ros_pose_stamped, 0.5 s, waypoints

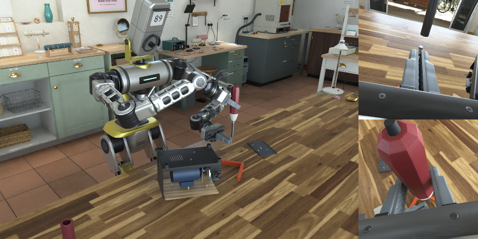R 514 131 1094, 31 77 -57, 93 -37 1, 33. L 495 133 922, 99 -3 -10, -3 -100 0, 2. Base. Camera 1279 -859 1531, -69 62 -38, 67 75 0
right_pose: {position: {x: 0.5144, y: 0.1310, z: 1.0938}, orientation: {x: -0.731, y: -0.499, z: -0.386, w: 0.260}}
right_gripper: {position: 0.0335}
left_pose: {position: {x: 0.4950, y: 0.1325, z: 0.9216}, orientation: {x: 0.741, y: -0.009, z: 0.672, w: 0.011}}
left_gripper: {position: 0.0023}
base: {forward: 0.0000, left: 0.0000, turn_left: 0.000}

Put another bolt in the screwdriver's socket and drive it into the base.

right_pose: {position: {x: 0.5044, y: 0.1319, z: 1.0838}, orientation: {x: -0.729, y: -0.502, z: -0.386, w: 0.261}}
right_gripper: {position: 0.0236}
left_pose: {position: {x: 0.4942, y: 0.1324, z: 0.9221}, orientation: {x: 0.741, y: -0.008, z: 0.671, w: 0.010}}
left_gripper: {position: 0.0044}
base: {forward: -0.0005, left: 0.0001, turn_left: 0.000}
